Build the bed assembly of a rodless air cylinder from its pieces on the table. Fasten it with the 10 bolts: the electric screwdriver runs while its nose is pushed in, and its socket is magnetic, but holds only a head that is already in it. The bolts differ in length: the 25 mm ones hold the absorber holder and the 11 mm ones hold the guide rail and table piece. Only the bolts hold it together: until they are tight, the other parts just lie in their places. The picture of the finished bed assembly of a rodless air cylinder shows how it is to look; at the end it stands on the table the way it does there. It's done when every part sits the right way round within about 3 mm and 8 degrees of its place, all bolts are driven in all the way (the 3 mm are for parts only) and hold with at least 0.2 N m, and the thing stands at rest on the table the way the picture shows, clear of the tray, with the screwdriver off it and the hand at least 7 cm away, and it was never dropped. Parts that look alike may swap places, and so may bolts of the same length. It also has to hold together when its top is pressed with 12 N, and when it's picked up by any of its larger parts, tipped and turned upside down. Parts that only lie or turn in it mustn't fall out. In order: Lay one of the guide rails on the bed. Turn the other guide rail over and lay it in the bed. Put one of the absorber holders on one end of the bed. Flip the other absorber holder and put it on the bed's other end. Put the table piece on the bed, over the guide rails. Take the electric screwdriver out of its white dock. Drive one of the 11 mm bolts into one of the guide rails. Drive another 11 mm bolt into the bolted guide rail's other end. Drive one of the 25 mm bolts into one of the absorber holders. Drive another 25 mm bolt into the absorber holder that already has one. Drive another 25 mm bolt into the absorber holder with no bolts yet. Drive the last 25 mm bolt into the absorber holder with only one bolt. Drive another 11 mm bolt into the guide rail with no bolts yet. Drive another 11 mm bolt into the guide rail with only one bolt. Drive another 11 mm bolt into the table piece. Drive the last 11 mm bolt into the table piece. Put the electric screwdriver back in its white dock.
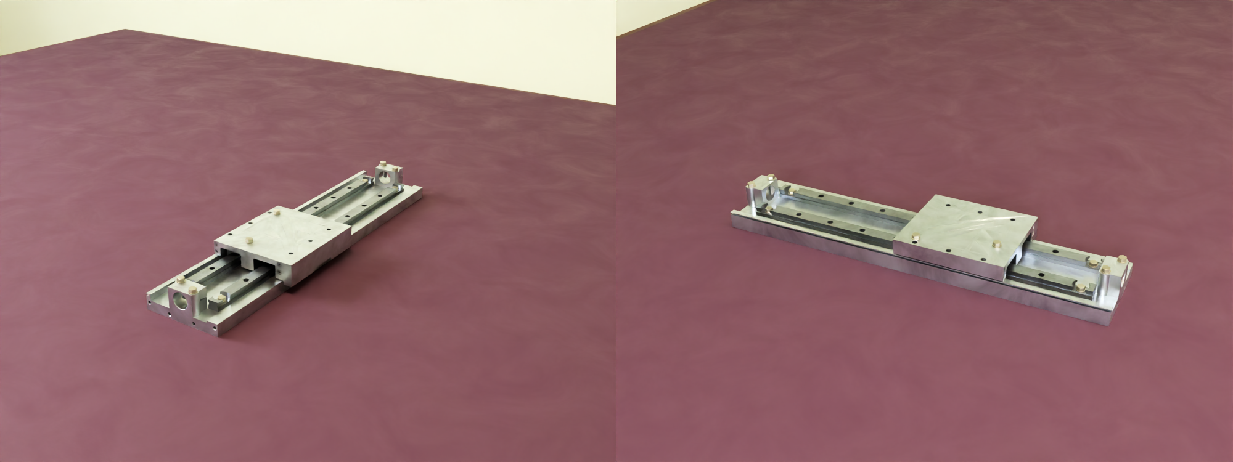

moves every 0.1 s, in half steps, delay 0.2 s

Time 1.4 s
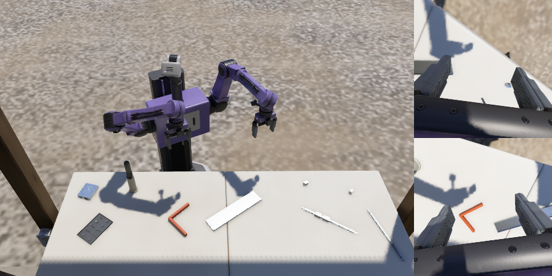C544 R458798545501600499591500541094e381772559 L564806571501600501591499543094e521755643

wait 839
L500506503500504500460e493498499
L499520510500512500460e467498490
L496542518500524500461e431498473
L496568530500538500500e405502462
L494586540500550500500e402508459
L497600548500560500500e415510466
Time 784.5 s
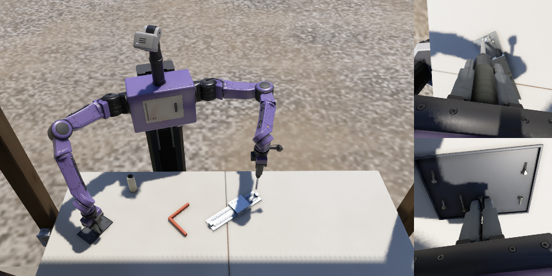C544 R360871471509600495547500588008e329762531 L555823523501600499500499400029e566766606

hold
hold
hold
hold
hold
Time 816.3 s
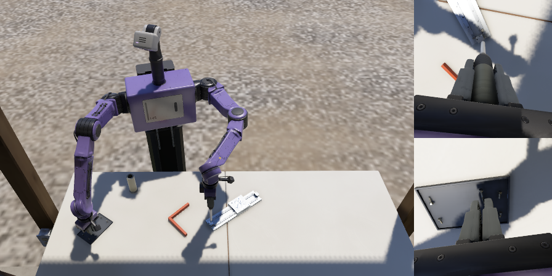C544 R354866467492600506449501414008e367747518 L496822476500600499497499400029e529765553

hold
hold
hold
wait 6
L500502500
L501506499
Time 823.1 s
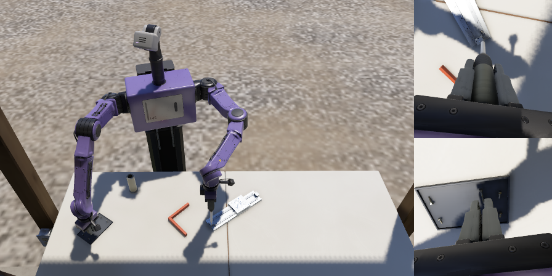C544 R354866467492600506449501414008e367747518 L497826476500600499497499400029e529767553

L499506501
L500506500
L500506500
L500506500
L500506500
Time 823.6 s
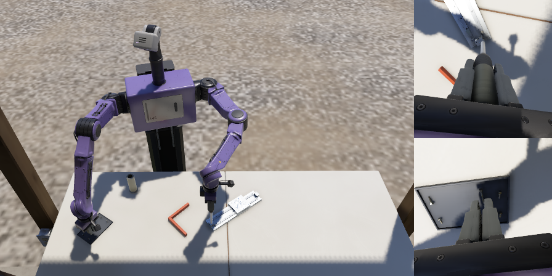C544 R354866467492600506449501414008e367747518 L497828476500600499497499400029e529768553

L499504501
L499504501
hold
L501502501
hold
hold
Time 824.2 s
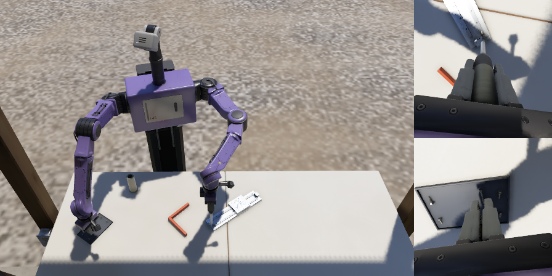C544 R354866467492600506449501414008e367747518 L496830476501600499497499400029e529769553

L500504500
hold
hold
hold
hold
hold
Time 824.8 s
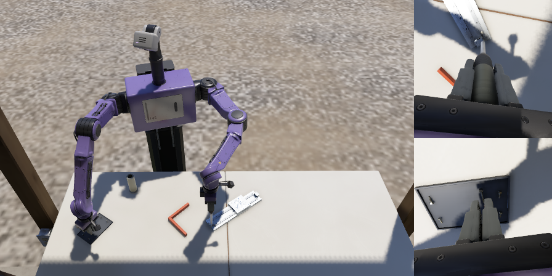C544 R354866467492600505449501414008e367747518 L497830476500600499497499400029e529769553

hold
L499502501
L500500503
hold
L500500503
L500502503
L499502501
L500502500
hold
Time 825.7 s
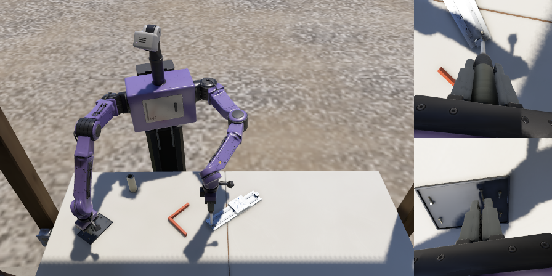C544 R354866467492600506449501414008e367747518 L496830476501600498497498400029e529768553

hold
hold
hold
hold
hold
hold
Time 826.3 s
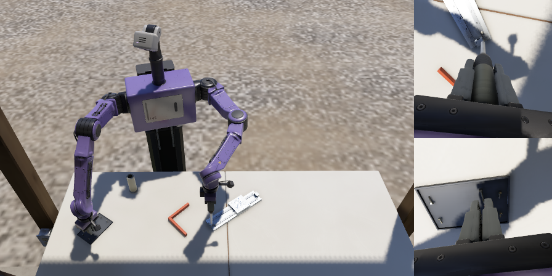C544 R354866467492600506449501414008e367747518 L496830476501600498497498400029e529768553

hold
hold
hold
hold
L500502503
hold
hold
hold
hold
L500502500
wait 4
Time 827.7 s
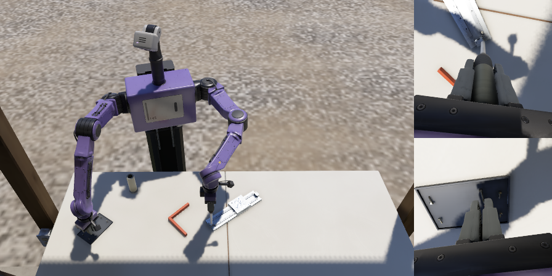C544 R354866467492600506449501414008e367747518 L496830476501600498497498400029e529768553

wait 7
L503502500
hold
hold
hold
L499502501
hold
hold
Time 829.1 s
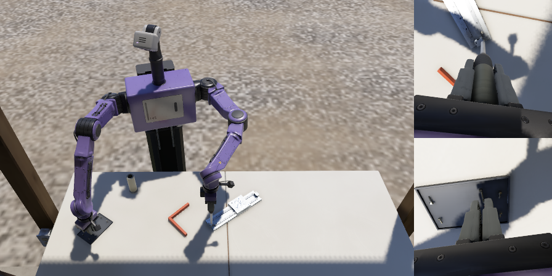C544 R354866467492600506449501414008e367747518 L497830476500600498497498400029e529768553

hold
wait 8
L500504500
hold
L500508500
L499510501500500500500
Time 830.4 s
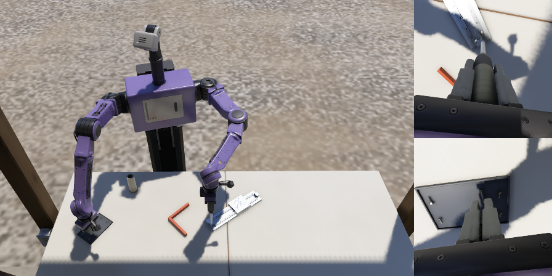C544 R354866467492600505449501414008e367747518 L496830476501600498497498400029e529768553

L500512500
hold
L501512501
hold
hold
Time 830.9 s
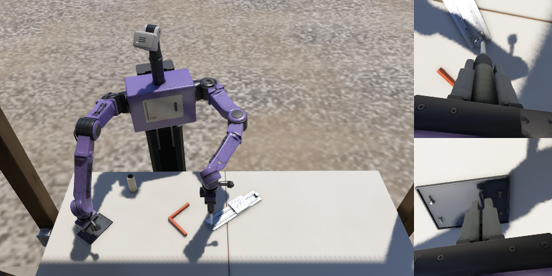C544 R354865467492600505449501414008e367747518 L496830476501600498497498400029e529769553

hold
hold
L500508500
hold
hold
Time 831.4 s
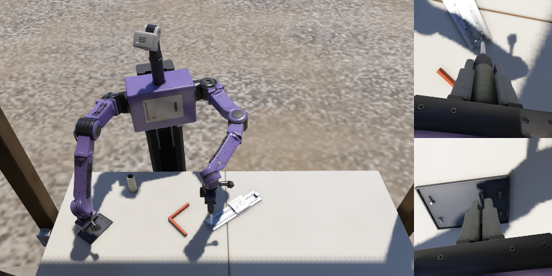C544 R354866467492600505449501414008e367747518 L496831476501600498497498400029e529769553

L500510500
hold
hold
hold
hold
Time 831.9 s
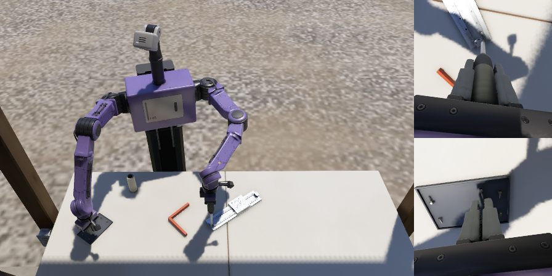C544 R354865467492600505449501414008e367747518 L496831476501600498497498400029e529769553

hold
hold
hold
hold
hold
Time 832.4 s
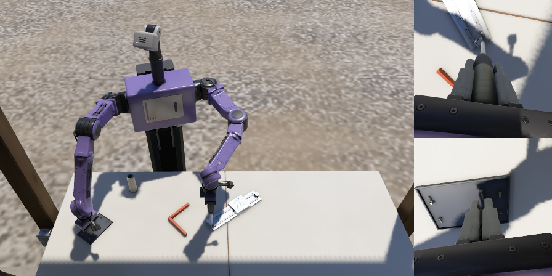C544 R354865467492600505449501414008e367747518 L496831476501600498497498400029e529769553

hold
hold
L500510500
hold
hold
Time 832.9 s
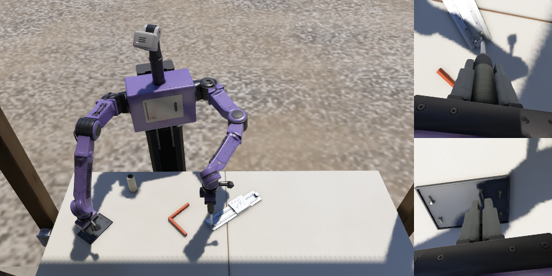C544 R354865467492600505449501414008e367747518 L496831476501600498497498400029e529769553

hold
hold
hold
hold
hold
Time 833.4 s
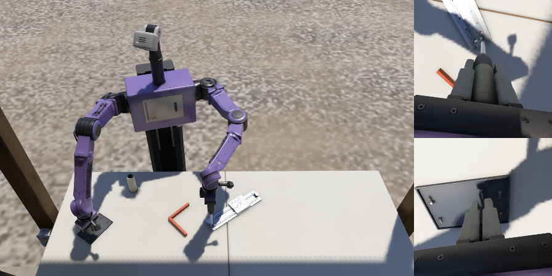C544 R354865467492600505449501414008e367747518 L496831476501600498497498400029e529769553

hold
L500510500
hold
hold
hold
